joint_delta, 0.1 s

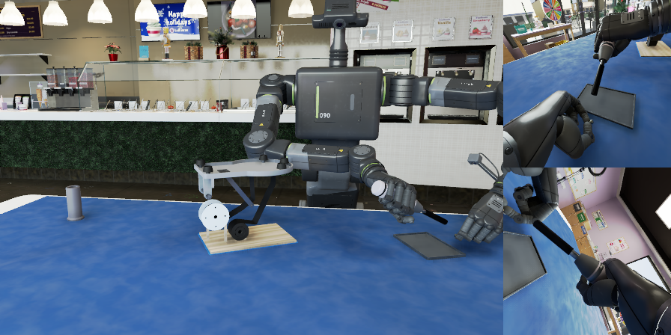R joints 63 4 -82 79 -9 -54 46, 601 127 81, 65 -7 -75, 60 67 45, 0, tips 36 63 103, 20 35 71, 5 34 71, -9 30 66, -21 28 65. L joints 90 61 -121 82 -26 30 137, 497 289 14, -20 -43 -88, -89 45 -1, 0, tips 18 -39 106, 19 -52 108, 7 -45 63, -10 -43 56, -22 -42 51. Torso joints 253. Base. Camera 1491 -43 381, -97 -17 -20, -18 98 -1

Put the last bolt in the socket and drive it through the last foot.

R457467506456455510547500t499502499i502510484m500509486r498514488l499512482 L536533439581497356612501t501491496i503513488m500500500r500500500l500500501 B500500500
